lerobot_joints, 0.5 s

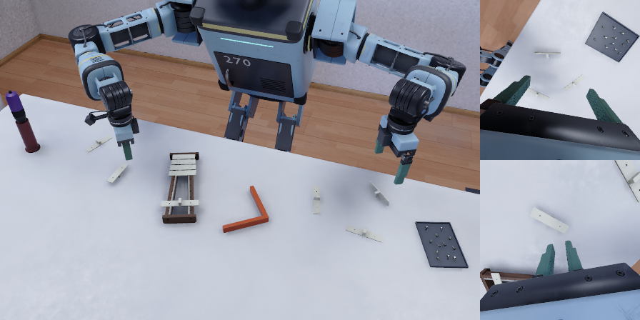R joints 110 51 -86 104 -97 88 -76, 511 -267 73, 0 -1 -100, -79 -62 0, 22. L joints 83 79 -37 107 88 -107 -36, 430 480 182, 0 -1 -100, 87 50 -1, 110. Torso joints 362. Base. Camera 1373 397 965, -70 -25 -67, -33 94 0
{"right_j1.pos": 110.2, "right_j2.pos": 50.9, "right_j3.pos": -85.6, "right_j4.pos": 103.7, "right_j5.pos": -97.1, "right_j6.pos": 88.1, "right_j7.pos": -75.7, "right_grip.pos": 20, "left_j1.pos": 82.6, "left_j2.pos": 79.3, "left_j3.pos": -37.5, "left_j4.pos": 107.1, "left_j5.pos": 88.4, "left_j6.pos": -106.5, "left_j7.pos": -35.6, "left_grip.pos": 100, "t1.pos": 362.3, "forward.pos": 0.0, "left.pos": 0.0, "turn_left.pos": 0.0}

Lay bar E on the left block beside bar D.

{"right_j1.pos": 108.6, "right_j2.pos": 69.0, "right_j3.pos": -85.6, "right_j4.pos": 110.9, "right_j5.pos": -96.2, "right_j6.pos": 85.7, "right_j7.pos": -51.1, "right_grip.pos": 20, "left_j1.pos": 82.9, "left_j2.pos": 79.3, "left_j3.pos": -37.3, "left_j4.pos": 107.1, "left_j5.pos": 88.4, "left_j6.pos": -106.9, "left_j7.pos": -35.5, "left_grip.pos": 100, "t1.pos": 360.6, "forward.pos": 0.0, "left.pos": -0.3, "turn_left.pos": 0.0}
